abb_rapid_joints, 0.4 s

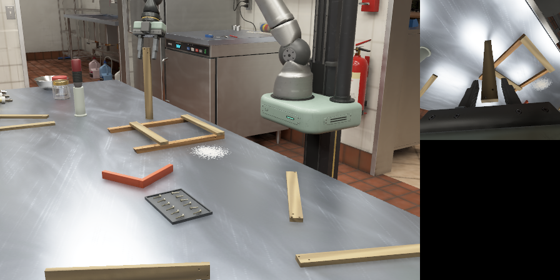R joints 60 26 33 93 7 59 -79, 521 -249 239, 25 25 -94, -71 71 0, 44. Torso joints 452. Base. Camera 1177 1358 455, -47 -83 -30, -87 50 0
MoveAbsJ [59.8,26.4,32.5,93.4,7.1,59.0,-79.2], vmax, fine, tool0;
g_MoveTo 43.8;
Set_torso [452.3];
Set_base [0.0,0.0,0.0];

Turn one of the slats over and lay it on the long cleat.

MoveAbsJ [72.9,29.7,41.5,97.0,21.8,55.9,-93.1], vmax, fine, tool0;
Set_torso [450.6];
